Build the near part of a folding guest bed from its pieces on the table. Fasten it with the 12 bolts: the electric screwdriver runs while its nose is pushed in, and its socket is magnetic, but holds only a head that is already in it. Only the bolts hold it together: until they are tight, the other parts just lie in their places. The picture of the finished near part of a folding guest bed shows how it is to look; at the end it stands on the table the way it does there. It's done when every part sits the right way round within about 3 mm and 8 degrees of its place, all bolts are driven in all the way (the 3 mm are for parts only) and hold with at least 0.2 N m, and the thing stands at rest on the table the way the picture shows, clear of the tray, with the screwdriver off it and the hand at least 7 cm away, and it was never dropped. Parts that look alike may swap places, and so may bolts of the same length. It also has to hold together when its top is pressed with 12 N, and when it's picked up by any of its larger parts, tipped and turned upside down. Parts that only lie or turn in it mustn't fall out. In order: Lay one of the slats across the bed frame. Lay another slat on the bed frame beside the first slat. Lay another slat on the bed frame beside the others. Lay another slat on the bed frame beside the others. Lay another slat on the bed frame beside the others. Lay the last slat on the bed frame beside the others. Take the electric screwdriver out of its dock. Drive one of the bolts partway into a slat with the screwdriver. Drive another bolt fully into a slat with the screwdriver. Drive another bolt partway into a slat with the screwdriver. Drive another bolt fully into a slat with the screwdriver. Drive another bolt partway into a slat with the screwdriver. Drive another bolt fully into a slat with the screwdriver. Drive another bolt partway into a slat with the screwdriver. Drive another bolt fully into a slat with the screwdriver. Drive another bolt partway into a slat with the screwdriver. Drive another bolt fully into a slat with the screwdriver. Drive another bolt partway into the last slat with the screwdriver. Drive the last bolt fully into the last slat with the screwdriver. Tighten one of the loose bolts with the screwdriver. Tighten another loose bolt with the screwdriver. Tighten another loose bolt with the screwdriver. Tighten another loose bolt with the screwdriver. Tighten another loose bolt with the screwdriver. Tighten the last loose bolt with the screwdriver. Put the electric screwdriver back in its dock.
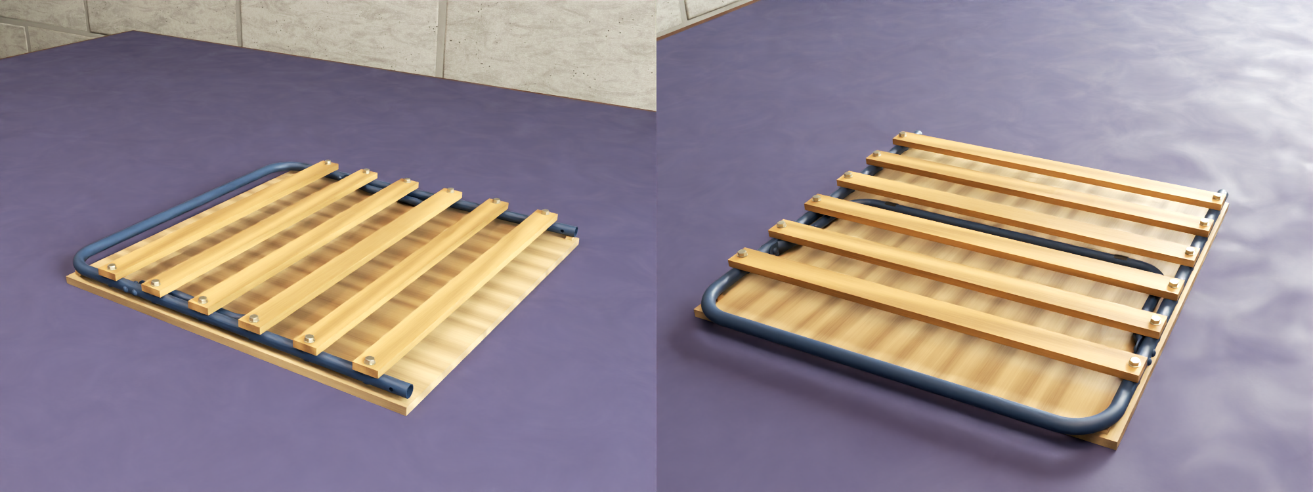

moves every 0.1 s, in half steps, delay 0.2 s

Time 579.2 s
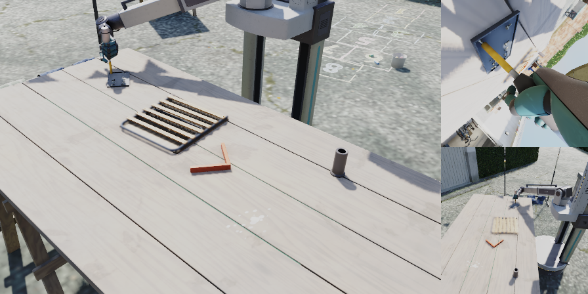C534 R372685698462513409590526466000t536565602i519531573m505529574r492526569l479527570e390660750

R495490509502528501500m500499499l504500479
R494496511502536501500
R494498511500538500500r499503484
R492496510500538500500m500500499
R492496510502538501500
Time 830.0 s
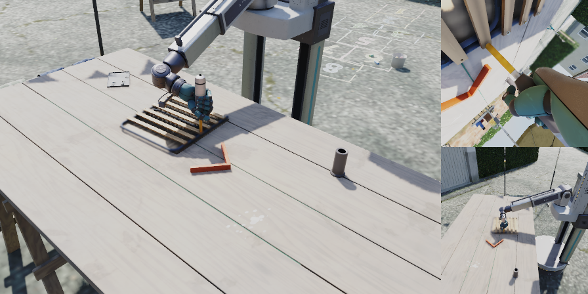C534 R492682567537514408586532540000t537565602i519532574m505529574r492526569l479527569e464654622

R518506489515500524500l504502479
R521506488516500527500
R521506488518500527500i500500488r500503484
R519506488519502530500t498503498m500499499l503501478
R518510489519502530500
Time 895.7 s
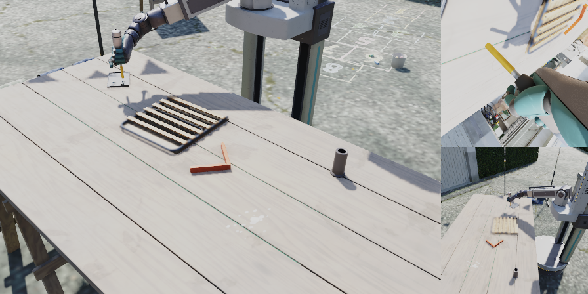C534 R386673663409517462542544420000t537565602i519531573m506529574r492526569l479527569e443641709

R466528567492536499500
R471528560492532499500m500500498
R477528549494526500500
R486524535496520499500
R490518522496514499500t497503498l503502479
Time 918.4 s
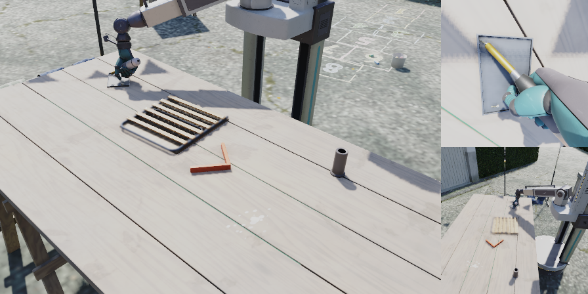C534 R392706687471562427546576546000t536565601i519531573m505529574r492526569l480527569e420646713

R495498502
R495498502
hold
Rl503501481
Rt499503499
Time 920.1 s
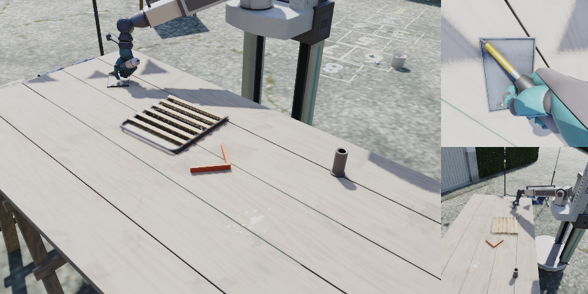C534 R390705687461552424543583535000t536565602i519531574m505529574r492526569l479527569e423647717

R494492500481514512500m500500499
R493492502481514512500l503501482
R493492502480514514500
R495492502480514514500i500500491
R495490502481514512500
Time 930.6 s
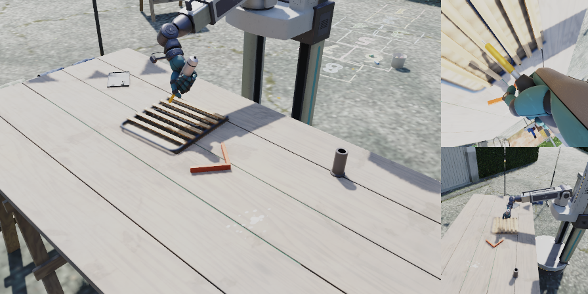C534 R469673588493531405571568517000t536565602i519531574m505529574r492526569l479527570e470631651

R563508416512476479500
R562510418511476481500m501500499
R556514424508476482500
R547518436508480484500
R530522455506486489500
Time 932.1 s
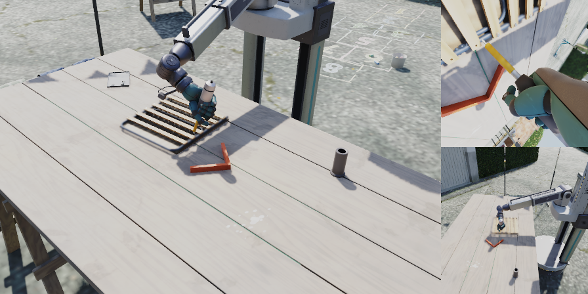C534 R493683558529539413575547546000t536565602i519531573m506528574r491526569l479527570e471641610

hold
Ri501500491
Rt498501500r500503483
hold
hold
hold
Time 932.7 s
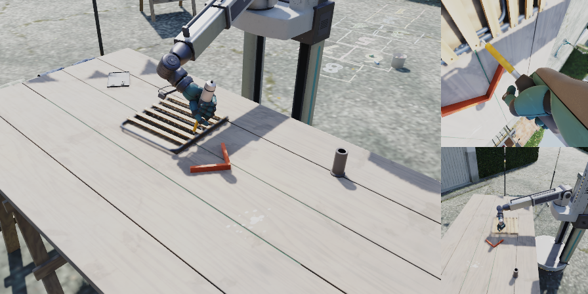C534 R493683558529539413575547546000t536565602i519531574m505528574r491526569l479527570e471641610

Rt497502499m501501500
hold
Ri500500490
Rt496502499m500500499
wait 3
Rt497503499
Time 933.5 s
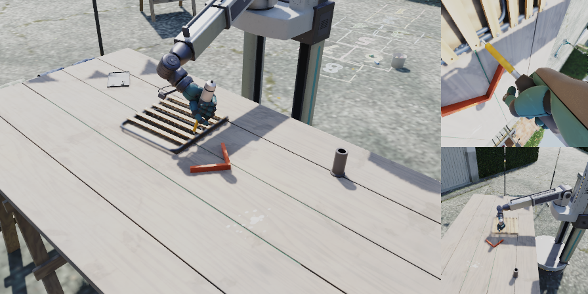C534 R493683558529539413575547546000t535565602i519532573m506529574r492526569l479527570e471641610

R498498499
R498500493t497503498i501499491l504501483
R496500488502500501500
R494502487i502499491
R495502490m500499499
R496504492l504500483
R497504497l502502480
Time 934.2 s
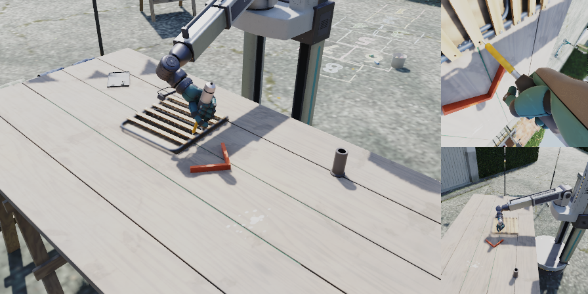C534 R492683556529539413575547546000t534565601i519531574m506529574r492526569l479527570e471642607

R500504500
hold
Ri502500491
R498498499t497503499
R499498497m500500499
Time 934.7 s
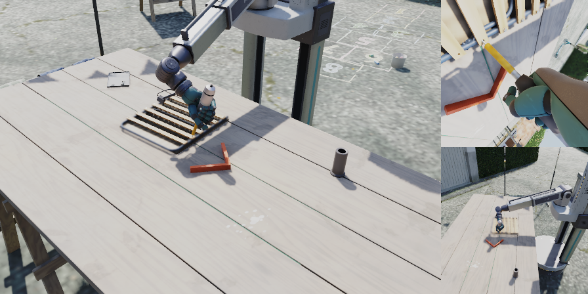C534 R492685554529540413575547547000t534565602i519531574m506528574r492526569l479527569e471643606

hold
R497498501499500497500l504501481
R496496505498500495500l503501481
R494494506496500492500t497504498m500501499r501503484l503501480
R490492509493500489500l504501480
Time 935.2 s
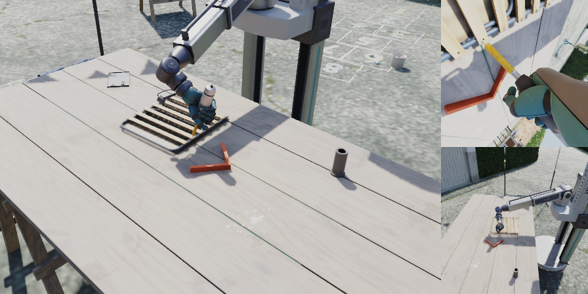C534 R492685554529539413575547546000t534565602i519531574m506528574r492526569l479527569e471643606

R487492508491500484500l503501480
R482490509491500484500t498504498l504501480
R480490508491500484500l503501480
R482490511491500484500r500503484
R482492511491500482500m500500499
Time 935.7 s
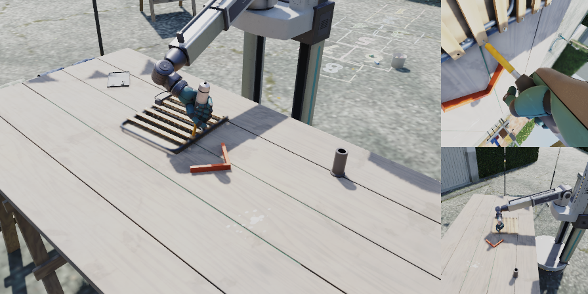C534 R490683556533531411580542544000t535565602i519531574m506529574r492526569l479527569e466646609

R483492511491500484500
R483492513491500484500t498504498
R483490513493500485500r499503484
R489494509495500490500m500499499
Rl502501480
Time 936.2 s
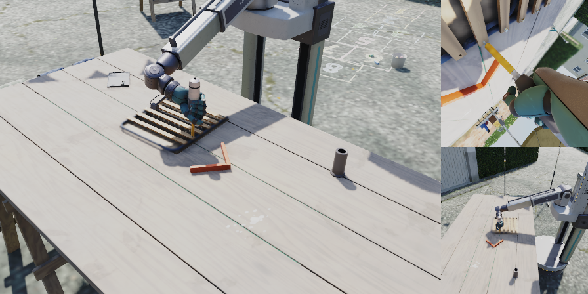C534 R486680558536517408585534540000t535565602i519531574m506529574r492526569l479527569e459652613

Rl502501479
hold
Rt498504498
Ri501500490l503501479
hold
R498500499m500500499
R499502497
R501504498
R502502501
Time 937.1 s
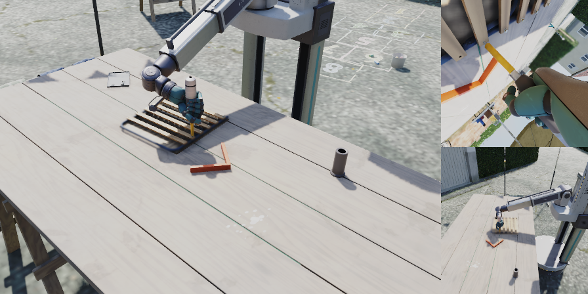C534 R485680559537513408587531539000t536565602i519531573m506529574r491526569l479527569e457654614

R502500505
Rt498504497
R496500499r500503483l503501478
R496500494t498502499m500501499
R496498492t499500500
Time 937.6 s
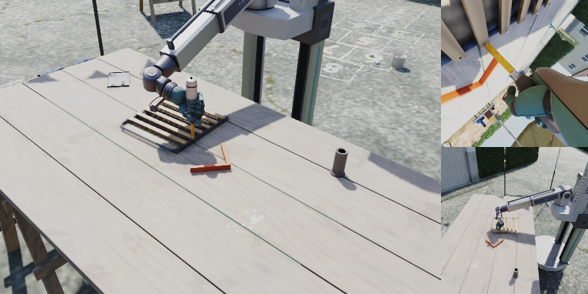C534 R485681559537513408587531539000t536565602i519531573m506529574r491526569l479527569e458654614

hold
R497498501
R498498506t498501500m500500499
R497498508
hold
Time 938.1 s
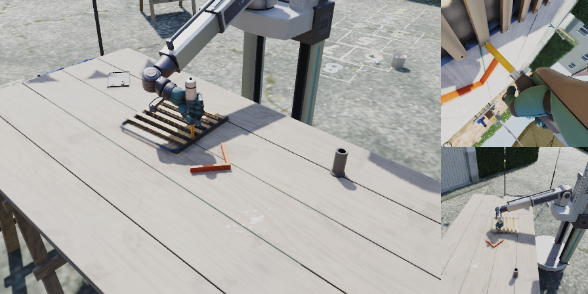C534 R485681558537514408587530539000t536565602i519531573m506529574r492526569l479527569e457654613

R498498499i501501491
R501498496r500503484
R502498494
Rm500499499
R497498501l504501478
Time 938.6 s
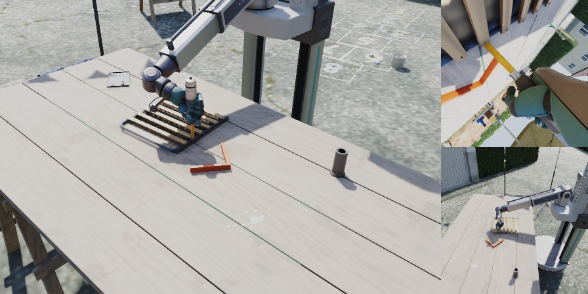C534 R485681558537513408587531539000t536564602i519532573m506529574r492526569l479527569e457654613

R494498504
R492498504t497502500i500500491
hold
R500498500l503501478
R503498499t497502499l504500479
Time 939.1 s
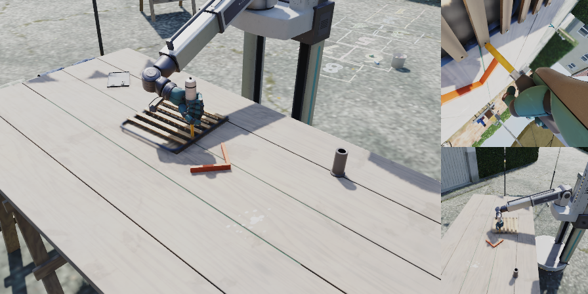C534 R485681559537513408587530539000t536564602i519532573m506528574r492526569l480527569e457654614

R504498499
R502498501t497503498i501499491
R497498501m500501500
R494498500
R492498499
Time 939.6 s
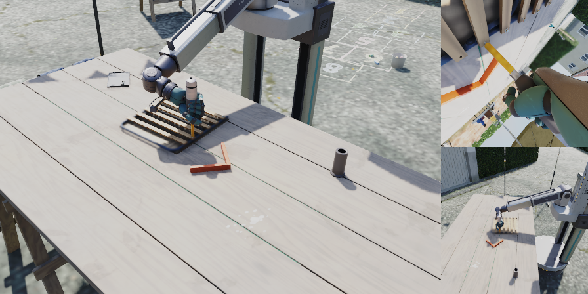C534 R485681558537513408587531539000t535564602i519532573m506528574r492526569l480527569e458654614

hold
R499500502i502499491
R503500503t497503498m500500499l503501480
R502500505
hold
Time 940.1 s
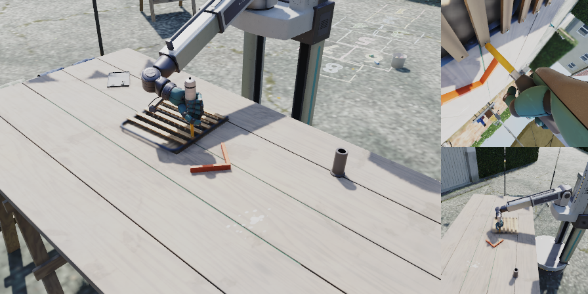C534 R485681558537513408587530539000t535565602i519532573m506529574r492526569l480527569e457654613

R498498499r499503484
R496498499
Rt497503499
hold
hold
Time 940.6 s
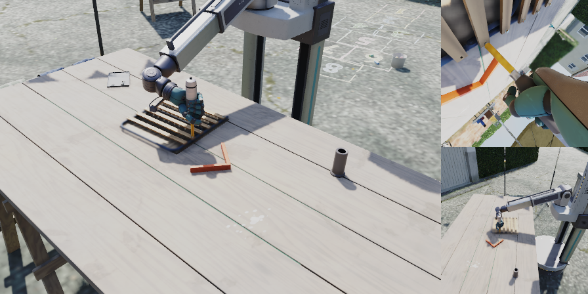C534 R485681559537513408587531539000t535565601i519532574m506529574r491526569l479527569e457654614

Rr500503484l504501481
hold
Rt497504498m500499499
Rl503501481
hold
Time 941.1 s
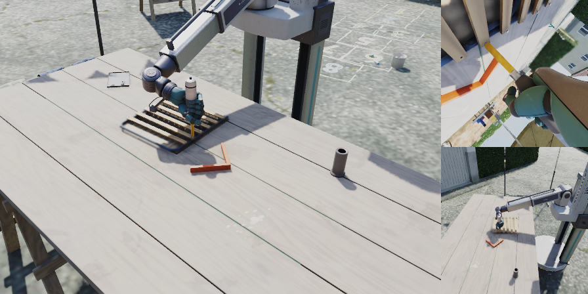C534 R485681559537513408587530539000t535565602i519532574m506529574r492526569l480527569e457654614

hold
Rm500500499
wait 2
R498500499i501498491l503501482
R498502499
R498504499m500501499
R498504499
R498504499
R498504499t498504498
Ri502499491
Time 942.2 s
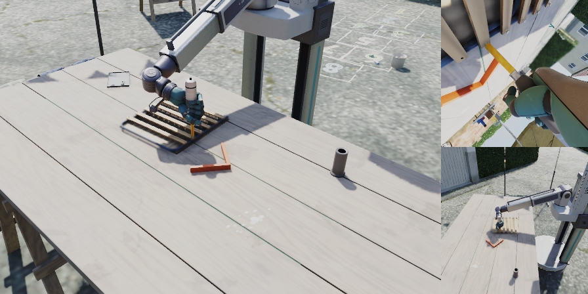C534 R485681558537514408587530539000t534565602i519531574m505529574r492526569l479527569e457655613

R498504499
hold
hold
R498504499t499502499
Rt499501500
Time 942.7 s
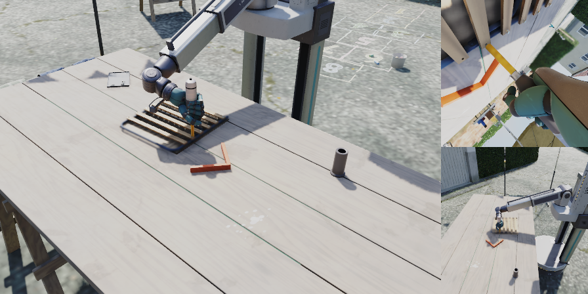C534 R485681558537514408587530539000t535565602i519531574m505529574r492526569l479527569e457655613

Rl504501482
R498504499
hold
Rt498501499i501499491m500500499
R498504499l503501483
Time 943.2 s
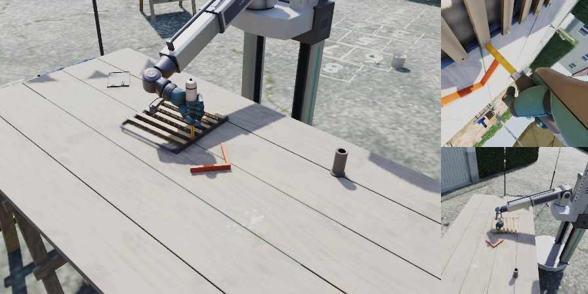C534 R485682558537514408587530539000t536564603i519531574m506529574r492526569l479527569e457655613

hold
hold
R498504499m500499500
hold
Rr500503485
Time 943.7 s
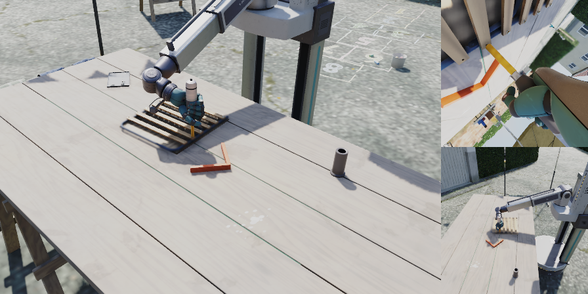C534 R485682558537514408587530539000t536564602i519531574m505529574r492526569l479527570e457655613

Rm500500499
R496504501
hold
R498504499i500499491
hold
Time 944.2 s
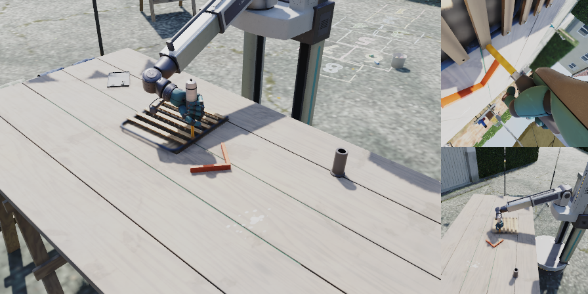C534 R485682558537514408587530539000t536564602i519531574m506528574r492526569l479527570e457655613

hold
Ri501500491m500501499
hold
hold
hold
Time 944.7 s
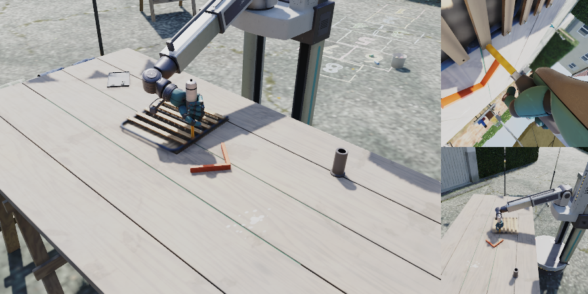C534 R485682558537514408587530539000t536564602i519531573m505529574r492526569l479527570e457655613

R497500501
R497498503499500502500
R503502499503500510500
R511506493511500518500m500500499
R518506489515500524500
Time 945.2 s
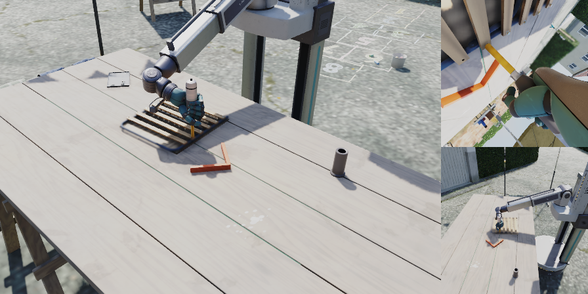C534 R485682558536515408586531539000t536564602i519531574m505529574r492526569l479527569e458655613

R519506488516500529500
R519506488517498529500t498502499
R519506488519498530500
R519508488519500530500t498503499
R518512489519500530500
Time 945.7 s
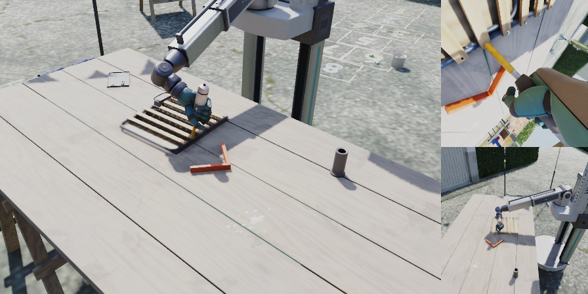C534 R490685555531534411578544545000t536564602i519531574m505529574r492526569l479527570e466647609

R512510496514500520500
Rt497503499m500499499
hold
Rt497504498
hold
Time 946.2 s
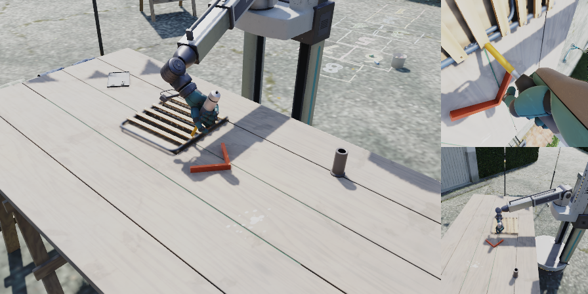C534 R493688553524548416570552550000t535564603i519531573m505528574r492526569l479527570e475642603

hold
Rt497504498
hold
Rm500500499
Rt497505497r499503485
hold
Ri502499491
Rm500501499
hold
hold
hold
hold
Rr500503485
hold
hold
Rt497505497m500500498
hold
hold
Rm500499499
hold
Ri501499491
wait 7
Rt498505497m500500499
R497488501
R497472503
R484460516498504499500
R462456538497508497500m501501499
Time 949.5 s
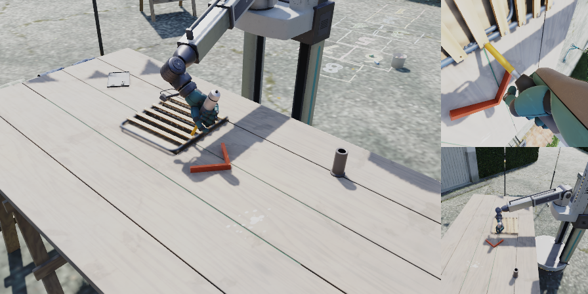C534 R493687553524548416570552550000t535565601i519532574m505529574r492526569l479527570e475641603

R442460558495512496500
R430468569493514495500t498505498
R426474572493516495500
R426478574494516494500m500500498
R426480574494516494500t498505497
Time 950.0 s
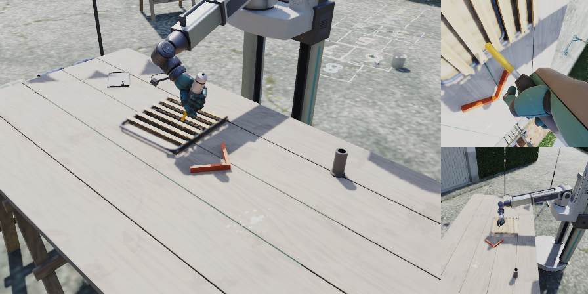C534 R480678566518543411575552540000t535565602i519532574m506529574r492526569l479527570e468634617

R425484576493516495500m499500499
R425488576495516496500
R425488576495516496500
R426490574495516496500
R426492574493516495500t499505496
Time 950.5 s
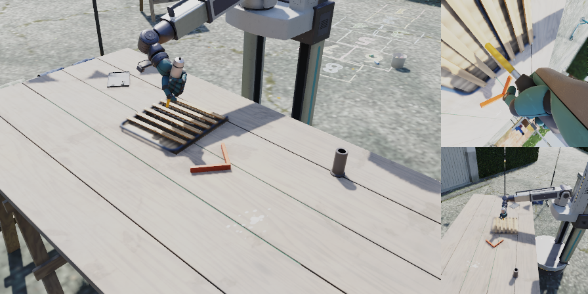C534 R461673585506536407583550525000t535565602i519532574m505529574r492526569l479527570e455633640

R426494574494516494500m500499499
R426496574496516494500
R425498576495516496500t498504497
R425500578495516496500
R426502578495516496500
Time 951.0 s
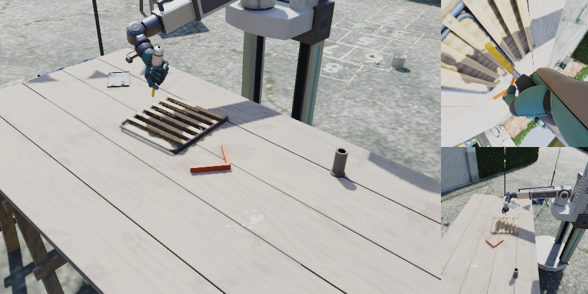C534 R441671605495530405587547510000t536566601i519532573m505529574r492526569l479527570e443634661

R429504577496516494500t498503498
R430506575494516494500t498503499
R430508575495516496500
R429508577495516496500
R429510577496516494500m500500499
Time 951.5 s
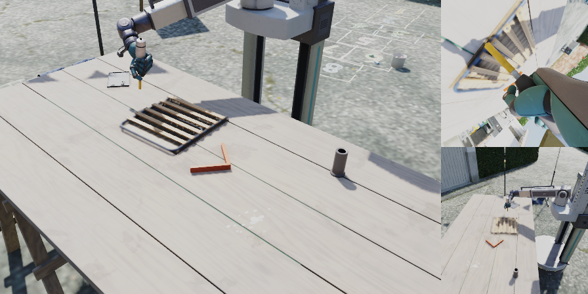C534 R422672625482523404590544494000t536566601i519531573m505528574r492526569l479527570e431638682

R430514575496516494500
R430516575496516494500t498503499r499503485
R430518575495516496500
R430518575495516496500
R432522576495516496500m501501498
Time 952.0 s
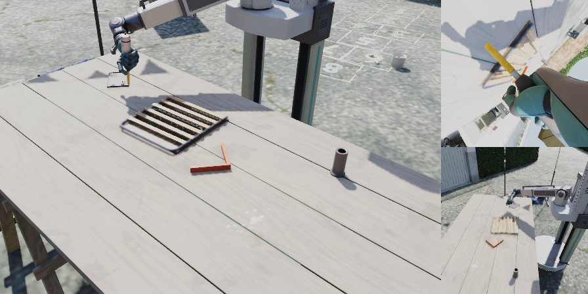C534 R404675646470519406590539479000t536565601i519531573m505529574r492526569l479527570e419644702

R432524576496516494500
R439526568496516494500
R448524558497514497500m500500499
R462520544499510497500t498504498
R473514529499506497500r500503485
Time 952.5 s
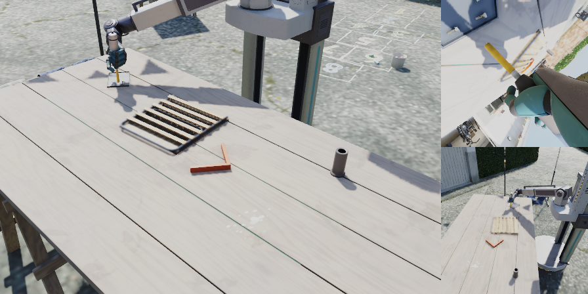C534 R386681665458514410587533464000t536565602i519531573m506529574r491526569l479527570e408652720

R483508518501504498500
R490502511
R494500506503502499500m499500499
hold
hold
